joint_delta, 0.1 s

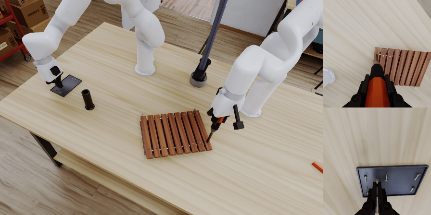R joints -24 28 -21 113 21 51 36, 436 -657 43, -2 17 -98, -100 6 3, 2. L joints 30 -19 -6 135 -1 64 -114, 401 179 235, -1 -2 -100, 66 -75 1, 30. Camera 958 134 887, -59 -21 -78, -42 90 8

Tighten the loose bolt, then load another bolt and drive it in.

R489458509524497522436498 L510502513474505524509470
